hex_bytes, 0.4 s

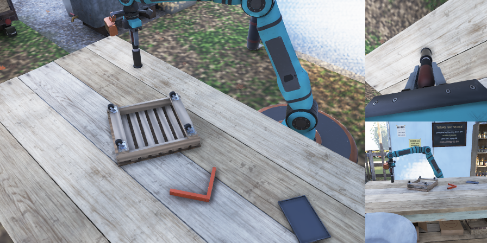R -240 750 1383, 0 100 -1, 51 0 -86, 30. Base. Camera 889, -1 68 73, 100 1 0

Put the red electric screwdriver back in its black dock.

7FE7FE8207F780580087B800800800
